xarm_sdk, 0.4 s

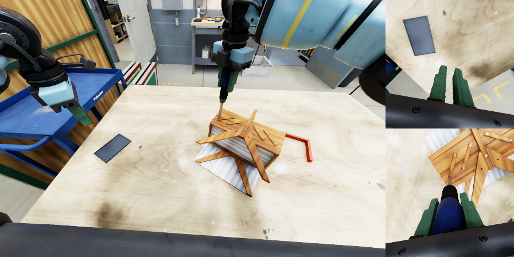R 604 -86 318, 1 -1 -100, -77 -64 0, 34. L 451 337 283, 0 0 -100, -77 -64 0, 12. Base. Head 3 48. Camera 193 4 546, 67 4 -74, 5 -100 0
right.set_servo_cartesian([604.2, -86.0, 318.0, -179.9, -0.7, -50.5])
right.set_gripper_position(263)
left.set_servo_cartesian([451.2, 337.2, 282.7, 179.8, -0.1, -50.2])
left.set_gripper_position(91)
base.move(0.0, 0.0, 0.0)
head.move(3.1, 47.8)

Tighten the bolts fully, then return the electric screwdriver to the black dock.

right.set_servo_cartesian([604.1, -86.3, 313.1, -180.3, -0.4, -50.5])
right.set_gripper_position(188)
left.set_servo_cartesian([451.6, 337.2, 282.4, 179.8, -0.1, -50.2])
base.move(0.0, -0.1, 0.0)
